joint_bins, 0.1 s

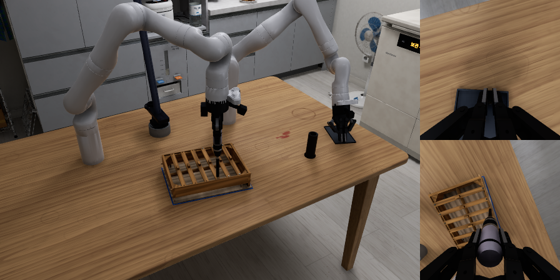R joints 44 38 12 61 -8 81 27, 510 23 257, 0 0 -100, 87 -50 0, 31. L joints -70 52 -25 98 -17 27 90, 480 677 30, 44 -16 -88, -34 -94 0, 8. Camera 1466 -515 955, -74 39 -55, 48 88 -1

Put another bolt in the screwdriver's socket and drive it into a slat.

128 128 128 129 128 127 128 64 128 128 128 128 128 128 129 9
